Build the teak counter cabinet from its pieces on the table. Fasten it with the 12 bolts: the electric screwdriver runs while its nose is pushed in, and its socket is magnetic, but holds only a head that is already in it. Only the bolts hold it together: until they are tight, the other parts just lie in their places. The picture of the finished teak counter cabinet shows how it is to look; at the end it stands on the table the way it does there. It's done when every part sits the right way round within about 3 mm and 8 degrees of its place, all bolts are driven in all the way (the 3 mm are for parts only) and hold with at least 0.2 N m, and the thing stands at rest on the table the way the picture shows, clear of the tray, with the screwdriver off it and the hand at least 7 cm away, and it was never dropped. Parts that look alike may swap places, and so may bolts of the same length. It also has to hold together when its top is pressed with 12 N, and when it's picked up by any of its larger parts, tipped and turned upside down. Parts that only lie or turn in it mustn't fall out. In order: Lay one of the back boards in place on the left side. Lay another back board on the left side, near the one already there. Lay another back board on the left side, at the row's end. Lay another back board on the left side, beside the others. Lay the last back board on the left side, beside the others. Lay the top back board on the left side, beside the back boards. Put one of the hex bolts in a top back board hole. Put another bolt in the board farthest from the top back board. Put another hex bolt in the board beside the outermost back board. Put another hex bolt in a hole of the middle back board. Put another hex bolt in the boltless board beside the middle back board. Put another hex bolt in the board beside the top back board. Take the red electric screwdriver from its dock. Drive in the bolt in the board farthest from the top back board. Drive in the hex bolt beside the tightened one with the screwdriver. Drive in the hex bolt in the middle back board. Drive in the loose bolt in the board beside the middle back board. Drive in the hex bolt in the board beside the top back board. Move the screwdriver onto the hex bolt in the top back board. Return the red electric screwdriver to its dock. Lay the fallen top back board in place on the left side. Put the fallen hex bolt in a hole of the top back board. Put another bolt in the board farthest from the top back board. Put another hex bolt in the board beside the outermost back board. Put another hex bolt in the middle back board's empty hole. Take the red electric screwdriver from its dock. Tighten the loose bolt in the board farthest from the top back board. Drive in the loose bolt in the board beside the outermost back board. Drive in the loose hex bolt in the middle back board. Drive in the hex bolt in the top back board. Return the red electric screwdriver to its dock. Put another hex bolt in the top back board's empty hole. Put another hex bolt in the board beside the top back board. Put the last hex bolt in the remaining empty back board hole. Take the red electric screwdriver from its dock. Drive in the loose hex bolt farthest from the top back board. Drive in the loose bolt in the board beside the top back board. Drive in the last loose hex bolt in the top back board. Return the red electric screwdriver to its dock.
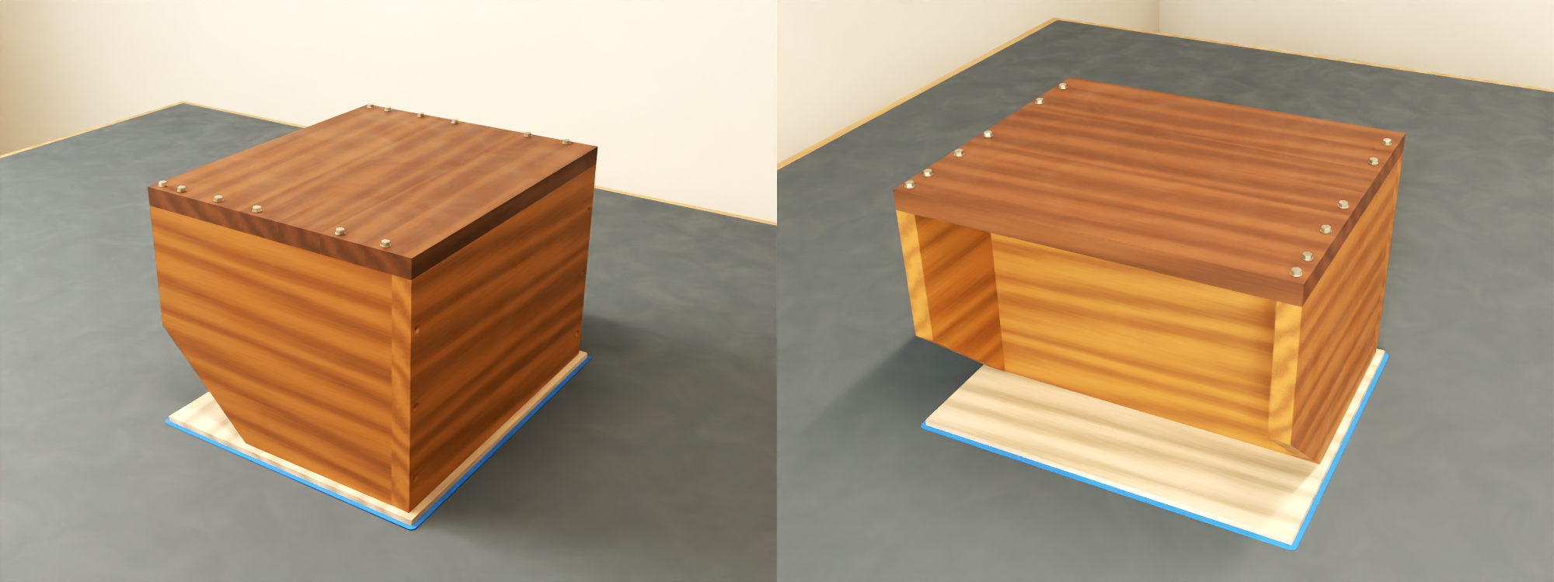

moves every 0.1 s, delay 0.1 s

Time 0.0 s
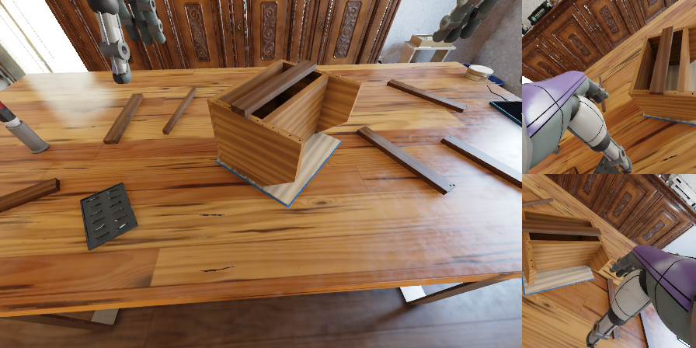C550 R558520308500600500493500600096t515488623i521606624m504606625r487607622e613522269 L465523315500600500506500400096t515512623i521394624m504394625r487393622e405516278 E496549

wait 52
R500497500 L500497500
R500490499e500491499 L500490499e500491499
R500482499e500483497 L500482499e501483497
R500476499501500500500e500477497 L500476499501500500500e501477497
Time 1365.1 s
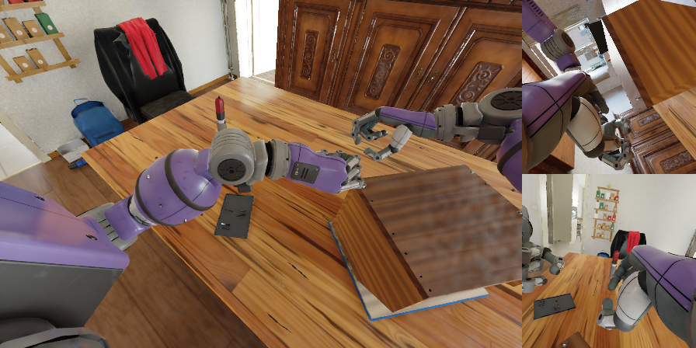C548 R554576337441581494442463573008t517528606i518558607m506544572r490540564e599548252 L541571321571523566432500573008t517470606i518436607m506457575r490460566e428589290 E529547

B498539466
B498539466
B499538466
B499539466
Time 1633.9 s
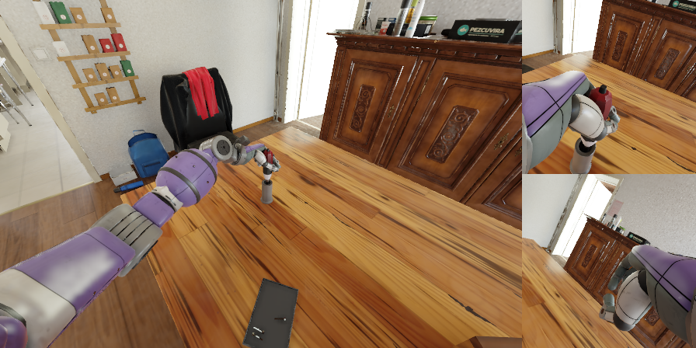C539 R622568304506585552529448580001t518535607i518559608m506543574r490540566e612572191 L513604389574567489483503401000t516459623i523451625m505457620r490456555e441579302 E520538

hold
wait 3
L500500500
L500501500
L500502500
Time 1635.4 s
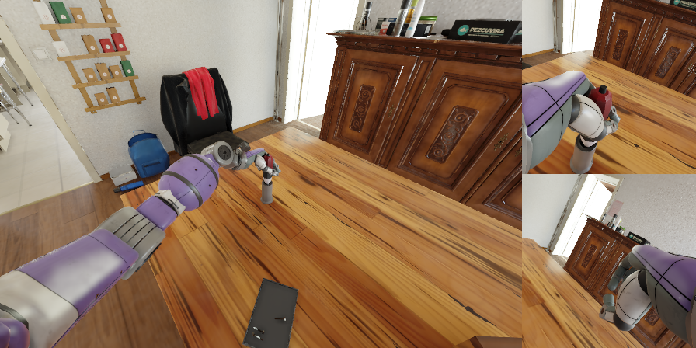C539 R622568304506585552529448580001t518535607i518559608m506543574r490540566e612572191 L513609389574567490483503401000t516459623i523451625m505457620r490456555e442580302 E520538

L500504500
L500503500
hold
L500499500
hold
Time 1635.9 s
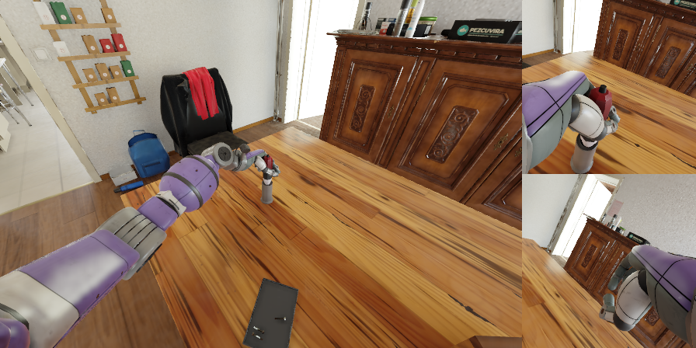C539 R622568304506585552529448580001t518535607i518559608m506543574r490540566e612572191 L513609389574567490483503401000t516459623i523451625m505457620r490456555e443580302 E520538

hold
hold
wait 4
L501500500
L501500501
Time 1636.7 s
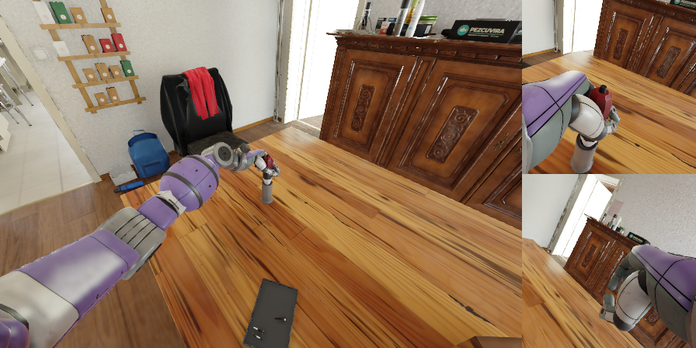C539 R622568304506585552529448580001t518535607i518559608m506543574r490540566e612572191 L513609389574567490483503401000t516459623i523451625m505457620r490456555e443580301 E520538

L501500502
L499500502
L498499501
L497499499
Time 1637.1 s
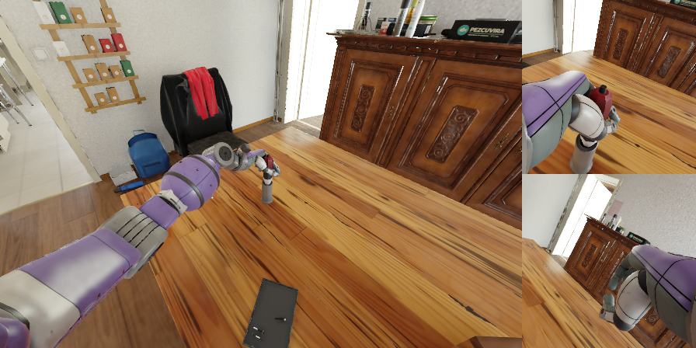C539 R622568304506585552529448580001t518535607i518559608m506543574r490540566e612572191 L513610389574567489483503401000t516459623i523451625m505457620r490456555e443580302 E520538

L497499497
L498499496
L501500497
L503501497
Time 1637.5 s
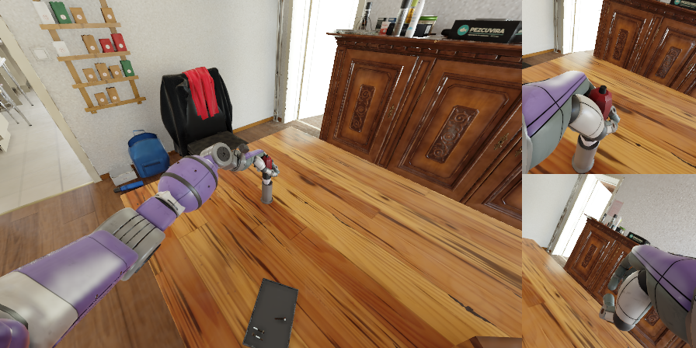C539 R622568304506585552529448580001t518535607i518559608m506543574r490540566e612572191 L512609389574567490483504401000t516459623i523451625m505457620r490456555e442581301 E520538

L504501498
L504501500
L504501501
L502501501
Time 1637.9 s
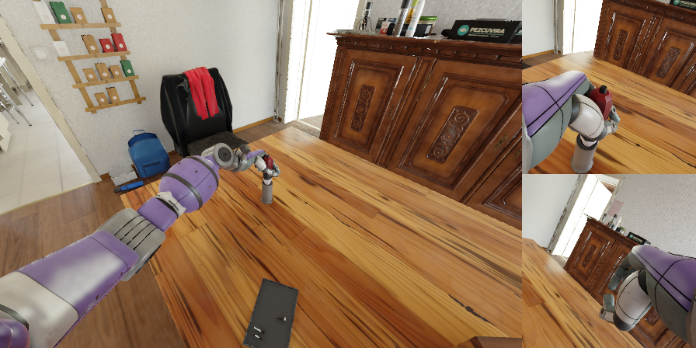C539 R622568304506585552529448580001t518535607i518559608m506543574r490540566e612572191 L513610389573567490483504401000t516459623i523451625m505457620r490456555e443581301 E520538

L500502500
hold
L499502499
L499501498
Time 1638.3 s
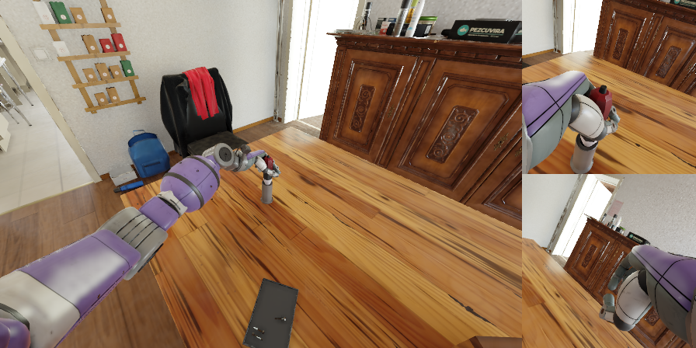C539 R622568304506585552529448580001t518535607i518559608m506543574r490540566e612572191 L513610389573567490483503401000t516459623i523451625m505457620r490456555e443580302 E520538

hold
Li497510495
hold
Li497509496
Li497508497
hold
L500501499t498486495i499505498m499510493
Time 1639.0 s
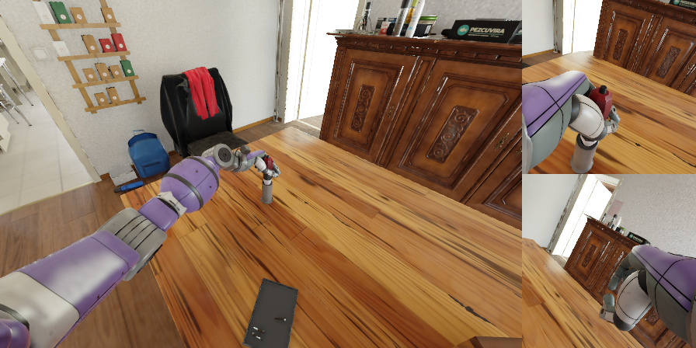C539 R622568304506585552529448580001t518535607i518559608m506543574r490540566e612572191 L513610389574567490483504402000t516459623i524451625m505457620r490456555e443581301 E520538

Lt499500500i500501499m500501500
Lt500501500i500500499m500499500
Lt500501499i500499499m500499499
Lt499501500i500498500m500498499
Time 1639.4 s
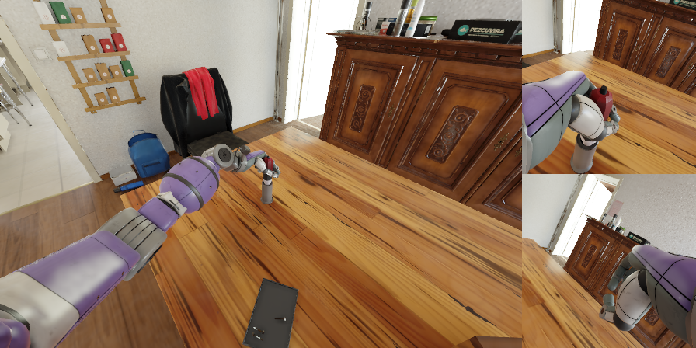C539 R622568304506585552529448580001t518535607i518559608m506543574r490540566e612572191 L513610389574567490483504402000t517461623i524450624m506455622r490456555e443581301 E520538

Lt499502500i500497500m500498499
Lt499510501i500488501m500486501r500502503
Lt498519500i501485501m500476502r500501505
Lt499523500i501480501m500468502r500501507
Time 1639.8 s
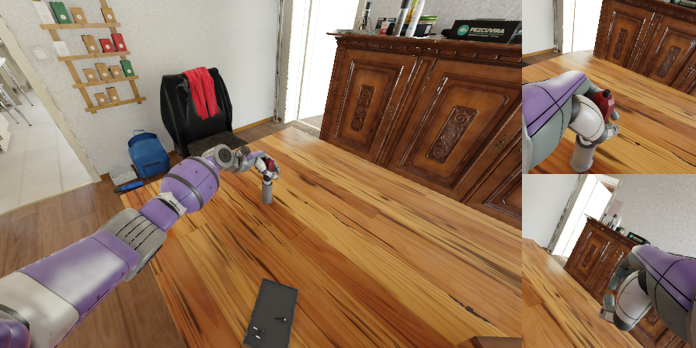C539 R622568304506585552529448580001t518535607i518559608m506543574r490540566e612572191 L513611389574567490483503401008t516467624i524443625m506446622r490458557e443581301 E520538

L500501500t500520500i500480500m500476502r500501506
Li499484500r501503508
Lt500504501m500496501r500502509
Lr500500508
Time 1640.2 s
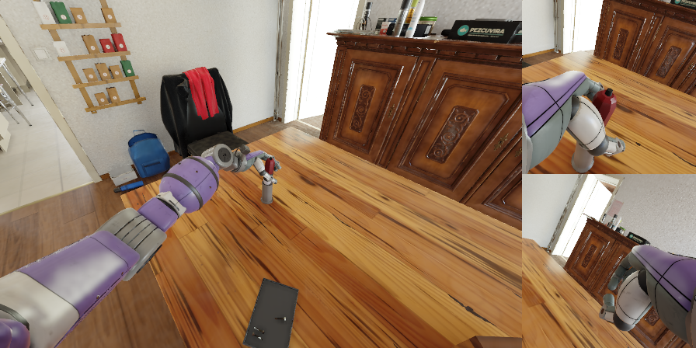C539 R622568304506585552529448580001t518535607i518559608m506543574r490540566e612572191 L512610389573567490483503401056t515490624i524420625m506418625r490461564e443581301 E520538

hold
Lt500499500r500499505
Lr500499504
hold
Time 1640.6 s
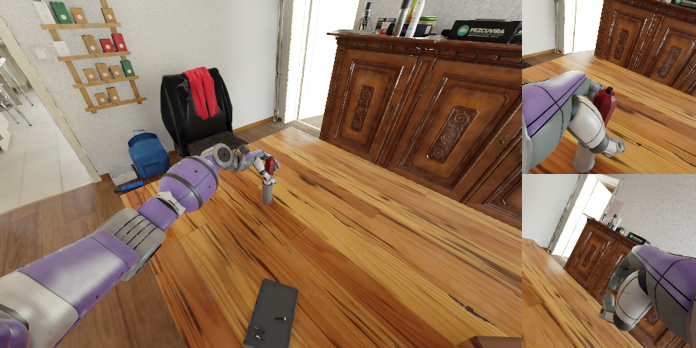C539 R622568304506585552529448580001t518535607i518559608m506543574r490540566e612572191 L512610389573567490484503401057t515489625i524418625m506417625r490461568e443581301 E520538

Lr500499503
hold
Lr500499502
L503502499
L500502500r500499501
L495501501
L487499502
L480496504r500500498
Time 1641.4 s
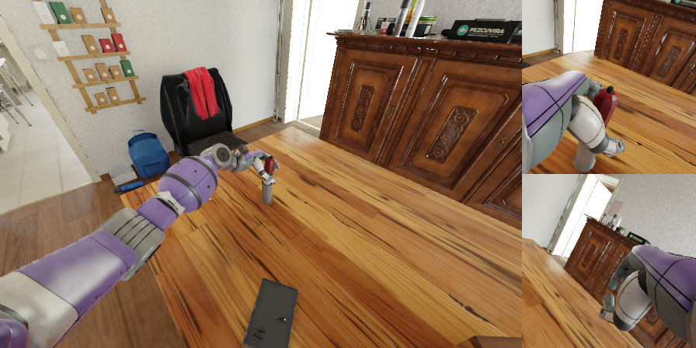C539 R622568304506585552529448580001t518535607i518559608m506543574r490540566e612572191 L511610389573567490483503401056t515489625i524418625m506417625r490460569e442581301 E520538

L478493504r500500497
L479489504
L483480503
L487470502
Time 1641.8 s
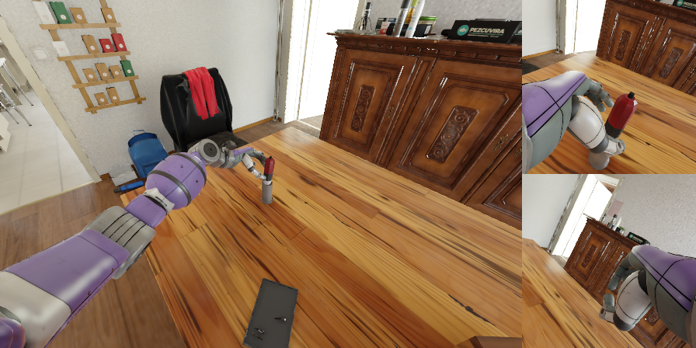C539 R622568304506585552529448580001t518535607i518559608m506543574r490540566e612572191 L502607391574567490483503401056t515489625i524418625m506417625r490460567e438579301 E520538

L491463501
L493460501
L495462501
L495467501
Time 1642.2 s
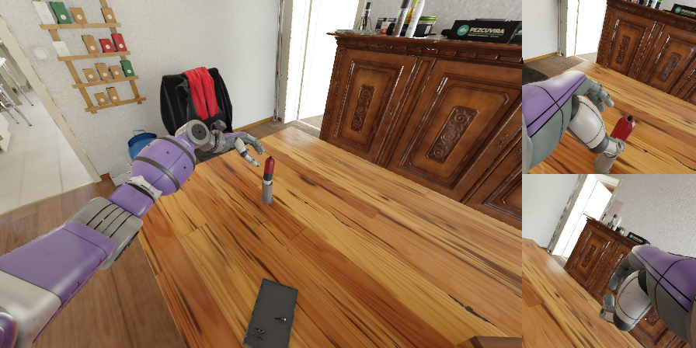C539 R622568304506585552529448580001t518535607i518559608m506543574r490540566e612572191 L498592391573567490483503401056t515489625i524418625m506417625r490460566e433574303 E520538

L496475501
L497485500
hold
L500498500
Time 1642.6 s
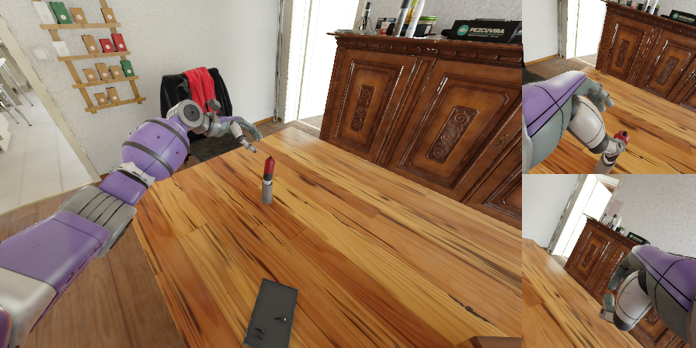C539 R622568304506585552529448580001t518535607i518559608m506543574r490540566e612572191 L496581392573567490483503401056t515489625i524418625m506417625r490460566e431570305 E520538

hold
L500500500
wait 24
Lt500502500i499497501m500503499
Lt500508501i497490502m499519492
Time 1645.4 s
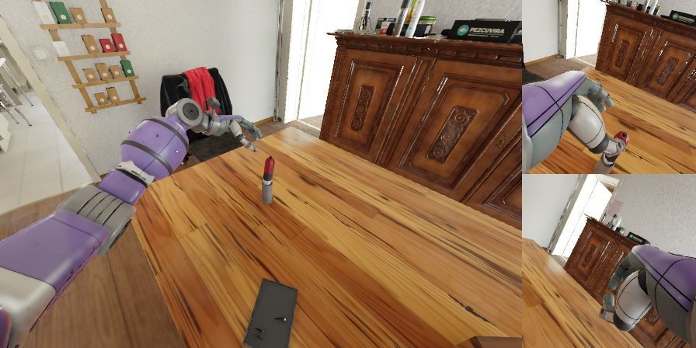C539 R622568304506585552529448580001t518535607i518559608m506543574r490540566e612572191 L496581392573567490483503401056t515489625i524418625m506417625r490460566e431570305 E520538

Lt500516500i495484500m499535473
Lt500519499i494483498m500531461
Lt500515498i494487497m501518461
Lm501506480
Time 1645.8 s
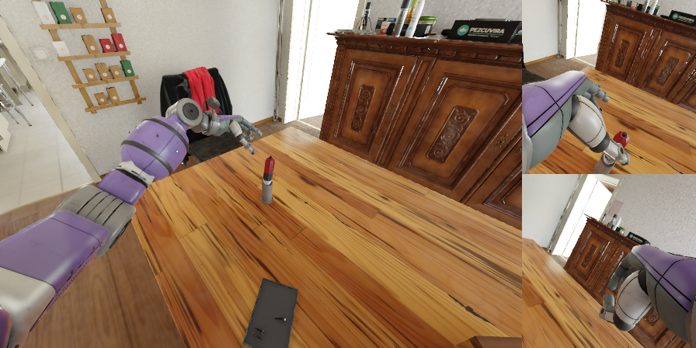C539 R622568304506585552529448580001t518535607i518559608m506543574r490540566e612572191 L496581392573567490483503401066t515507624i518399625m505453591r490460566e431570305 E520538

Lt500503499m501502493
Lm500501496
Lm500500496
hold
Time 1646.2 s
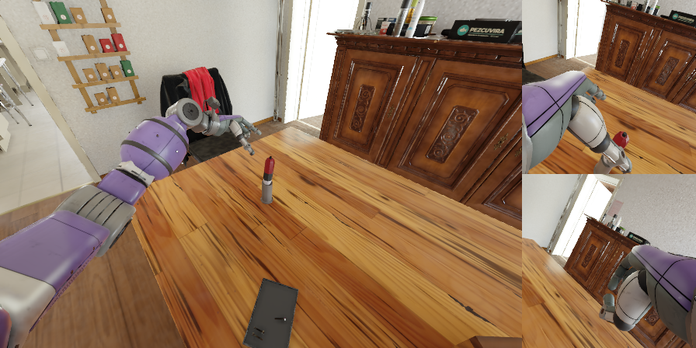C539 R622568304506585552529448580001t518535607i518559608m506543574r490540566e612572191 L496581392573567490483503401071t515512623i515394624m506456576r490460566e431570305 E520538

B500500497
B499500489
B498501477
B497501466
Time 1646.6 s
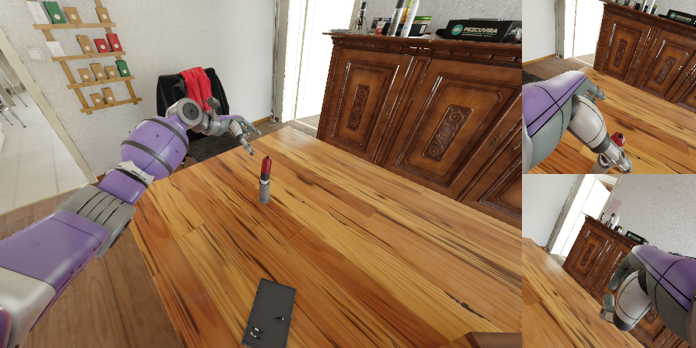C539 R622568304506585552529448580001t518535607i518559608m506543574r490540566e612572192 L496581392573567490483503401072t515512623i515394624m506456575r490460566e430570304 E520538

B496501456
B496501447
B495502440
B494502434
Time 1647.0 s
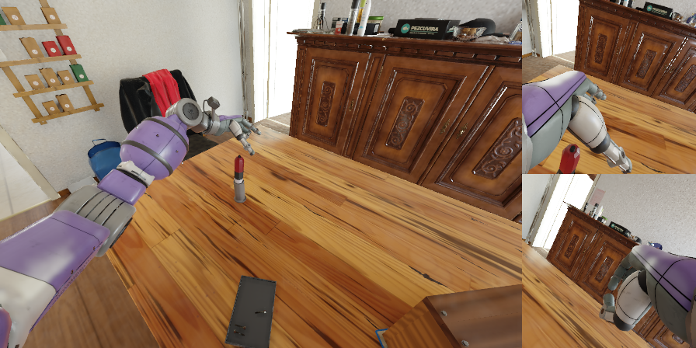C539 R622568304506585553529448580001t518535607i518559608m506543574r490540566e612572194 L496581392573567490483503402072t515512623i515394624m506456575r490460566e429570304 E520538

B494502427
B494503424
B494503421
B494502423
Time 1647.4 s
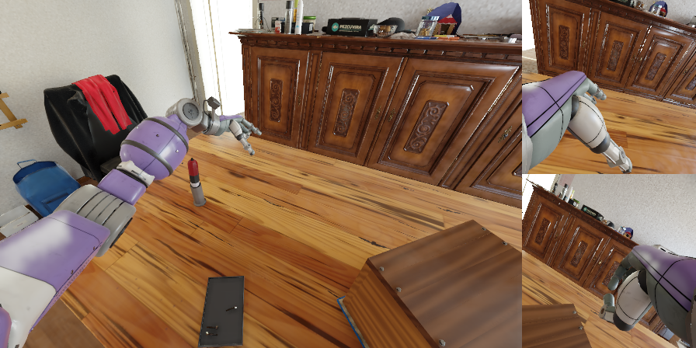C539 R622568304506585553529448580001t518535607i518559608m506543574r490540566e612572195 L496581392573567489483503402072t515512623i515394624m506456575r490460566e428570303 E520538

B493502425
B494502430
B494502432
B495502439
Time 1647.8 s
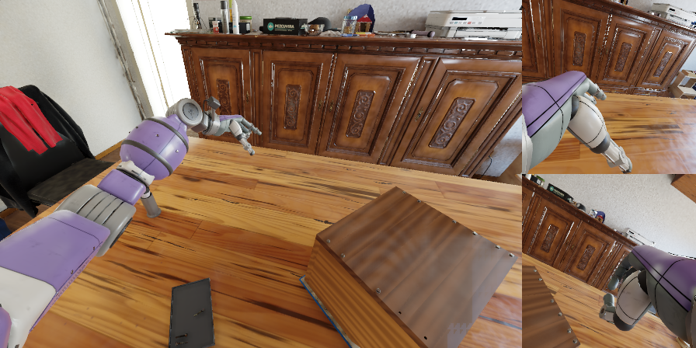C539 R622568304506585553529448580001t518535607i518559608m506543574r490540566e612572195 L496581392573567490483503402072t515512623i515394624m506456575r490460566e428570304 E520538

B496502450
B497501459
B497501469
B498501480
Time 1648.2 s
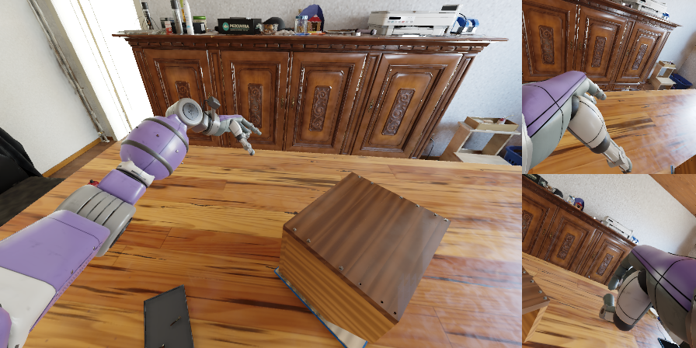C539 R622568304506585553529448580001t518535607i518559608m506543574r490540566e612572193 L496581392573567490483503401072t515512623i515395624m506456575r490460566e430570304 E520538

B499500491
hold
hold
hold
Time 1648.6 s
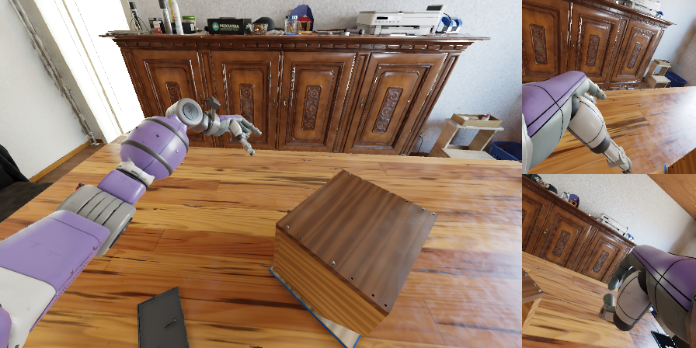C539 R622568304506585552529448580001t518535607i518559608m506543574r490540566e612572191 L496581392573567490483503401072t515512623i515395624m506456575r490460566e431570305 E520538

hold
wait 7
E501509
E501531
E502559
